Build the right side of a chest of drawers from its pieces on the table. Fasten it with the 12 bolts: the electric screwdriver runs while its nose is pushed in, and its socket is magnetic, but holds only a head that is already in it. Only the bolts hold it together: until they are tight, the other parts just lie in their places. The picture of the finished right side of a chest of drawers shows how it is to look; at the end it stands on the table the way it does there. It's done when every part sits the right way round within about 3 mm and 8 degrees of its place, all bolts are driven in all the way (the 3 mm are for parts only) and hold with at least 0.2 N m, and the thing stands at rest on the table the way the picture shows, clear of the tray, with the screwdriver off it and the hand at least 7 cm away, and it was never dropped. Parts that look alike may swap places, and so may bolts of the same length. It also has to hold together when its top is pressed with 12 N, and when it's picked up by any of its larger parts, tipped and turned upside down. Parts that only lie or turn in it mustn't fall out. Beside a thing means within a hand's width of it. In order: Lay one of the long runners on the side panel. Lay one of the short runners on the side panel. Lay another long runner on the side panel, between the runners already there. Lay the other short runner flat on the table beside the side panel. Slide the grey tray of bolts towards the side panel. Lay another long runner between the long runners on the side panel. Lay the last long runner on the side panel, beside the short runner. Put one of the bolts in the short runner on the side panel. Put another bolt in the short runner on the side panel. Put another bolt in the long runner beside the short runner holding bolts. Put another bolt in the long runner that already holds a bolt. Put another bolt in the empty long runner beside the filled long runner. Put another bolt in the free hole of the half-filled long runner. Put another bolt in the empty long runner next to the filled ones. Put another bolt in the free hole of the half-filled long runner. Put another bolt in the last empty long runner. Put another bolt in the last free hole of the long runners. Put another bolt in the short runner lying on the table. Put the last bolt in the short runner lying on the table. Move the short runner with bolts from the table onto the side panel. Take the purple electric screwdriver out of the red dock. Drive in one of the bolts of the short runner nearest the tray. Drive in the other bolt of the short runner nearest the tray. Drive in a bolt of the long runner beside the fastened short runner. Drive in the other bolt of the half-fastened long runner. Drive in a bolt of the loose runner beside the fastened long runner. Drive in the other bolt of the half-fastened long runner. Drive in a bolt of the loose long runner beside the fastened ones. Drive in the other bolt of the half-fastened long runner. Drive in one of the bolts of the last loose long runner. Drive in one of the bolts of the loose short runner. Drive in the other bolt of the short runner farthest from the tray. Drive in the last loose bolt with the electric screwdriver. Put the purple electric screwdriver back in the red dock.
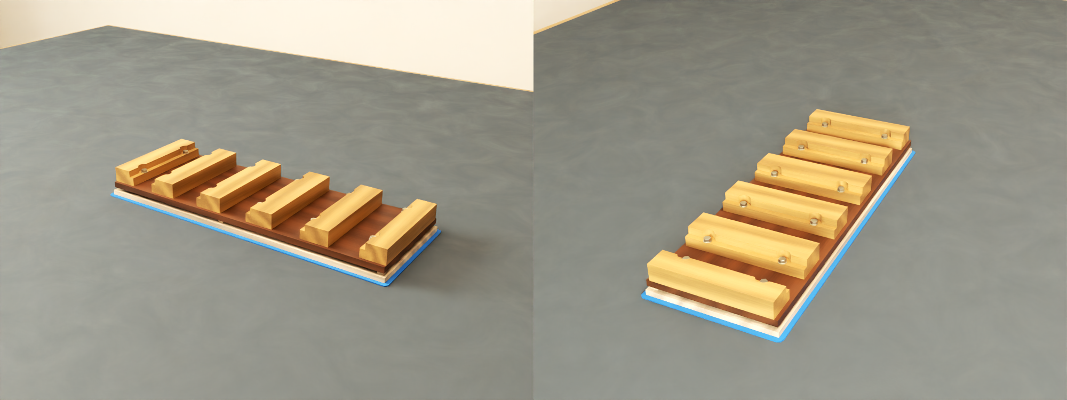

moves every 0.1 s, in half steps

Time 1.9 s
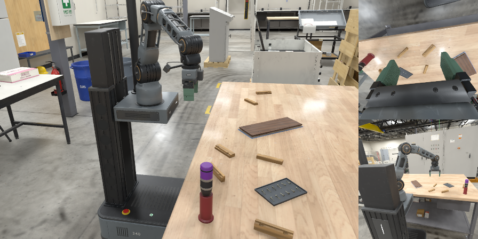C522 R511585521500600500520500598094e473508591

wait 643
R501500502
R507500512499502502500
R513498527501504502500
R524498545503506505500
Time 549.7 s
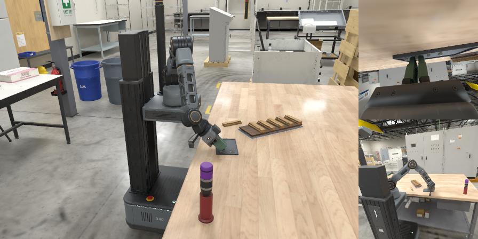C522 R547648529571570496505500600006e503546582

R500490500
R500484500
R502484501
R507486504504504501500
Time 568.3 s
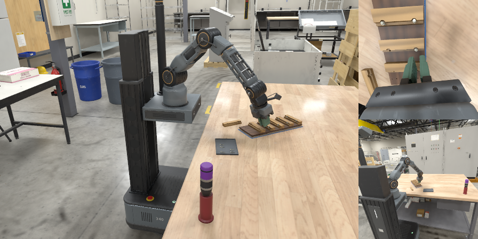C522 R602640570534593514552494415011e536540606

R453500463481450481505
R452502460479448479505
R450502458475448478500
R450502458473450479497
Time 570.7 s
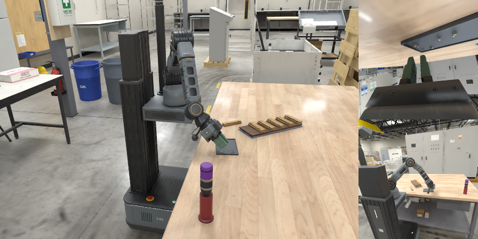C522 R547642522565571473539500592013e504540587

R500500500500500500500
hold
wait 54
R501504502
R501510502
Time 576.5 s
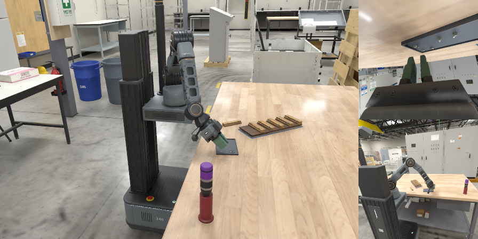C522 R547643522565571473539500592013e504540587

R499518502
R500520500
R500518500
R500512500500498500500
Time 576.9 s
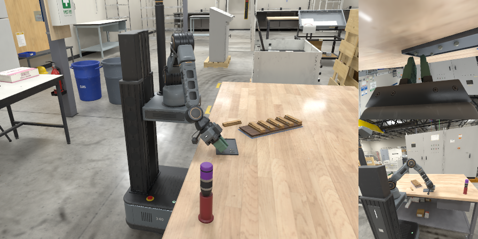C522 R547647522565571473539500592013e504542585

R499506502
R500502506
R501500509
R502500507
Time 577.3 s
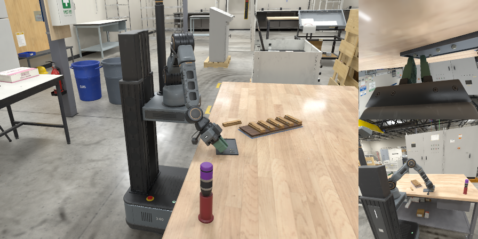C522 R547647524565571473538500592013e505542585

R500500506
R500500508
hold
R501500504
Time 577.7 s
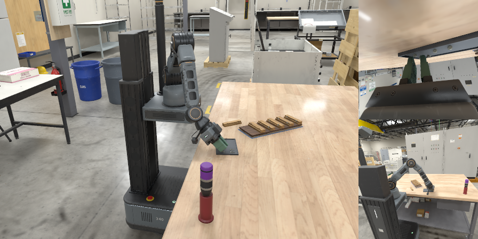C522 R547647525565571473538500592013e505542585

hold
hold
hold
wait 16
R499500498500502500500
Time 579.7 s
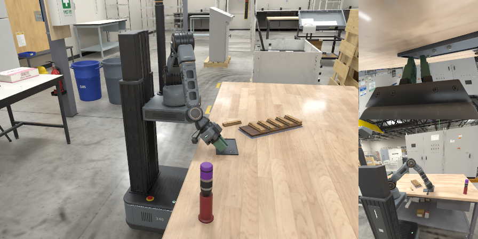C522 R547647525565571473538500592013e505542585

R499500498500504500500
R499502496500504500500
R499502496500504500500
R499504496
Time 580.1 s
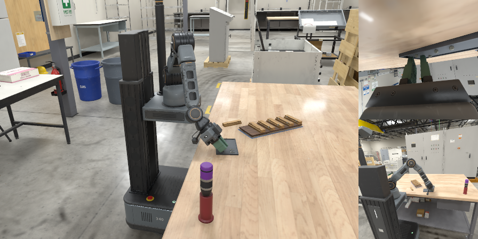C522 R547647524565571471541500591013e505542585

R501504498
R500504500
hold
hold
R500500500500500500487
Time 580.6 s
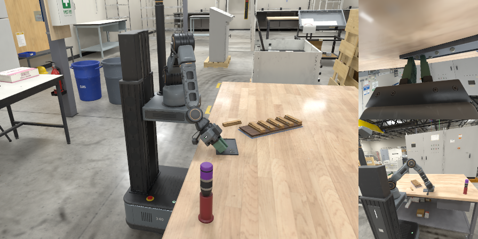C522 R547648524565571471541500591013e505542585

hold
hold
hold
hold
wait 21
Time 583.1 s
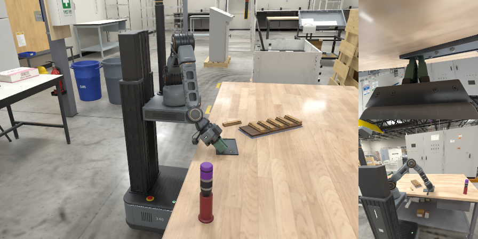C522 R547648524565571471541500591006e505542585

R500494500
R500486500
R500482500500502500500
R501484502502502499500
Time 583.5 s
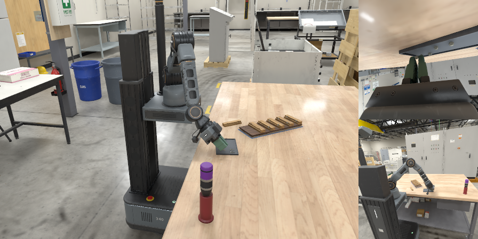C522 R547645524564571471542499591006e505541586

R507486511509506497500
R517484520518512495500
R528486532531520495500
R536490540544526495500
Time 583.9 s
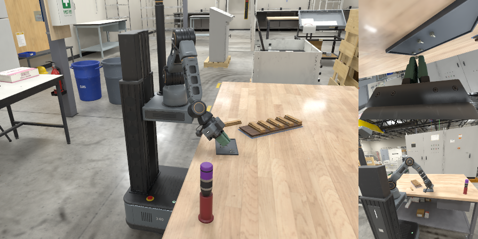C522 R550643528564572475549487586006e506538589

R542490548550530494500
R545492551554534496500
R544494553555538498500
R544496555554540500500
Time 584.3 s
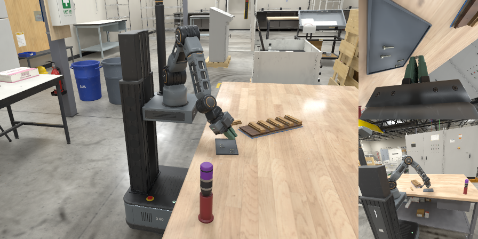C522 R560641540562578489568454557006e511535593

R545496558553542504500
R547496558553542506500
R548498556550542509500
R548498556549544511500
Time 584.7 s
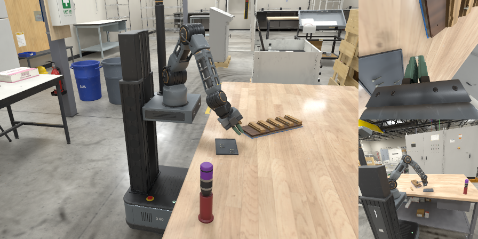C522 R570641552556583501582445515006e516534598

R549496559546546512500
R549494559543548515500
R549496559541548517500
R548498556538548518500
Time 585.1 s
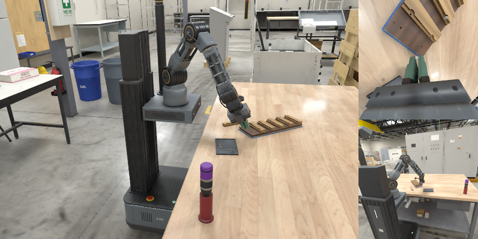C522 R579640562549587508585454475006e522532603

R546498556536550519500
R546494556531550520500
R546494556529552521500
R546494556527552521500
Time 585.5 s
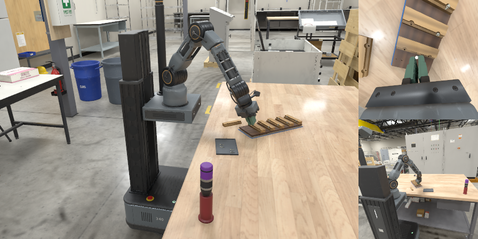C522 R589639574540591513575476438006e527532609

R544496555523552520500
R544498555519552519500
R538502547514546515500
R530508539511538512500
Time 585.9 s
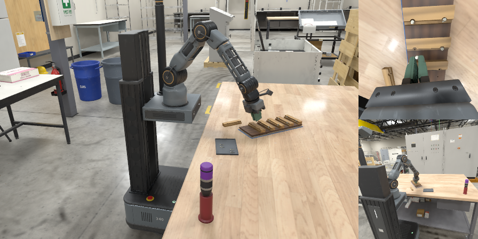C522 R598639585533594513550495413006e533532614

R520510525508526509500
R510508514505514506500
R505506506
R500502500500502500500
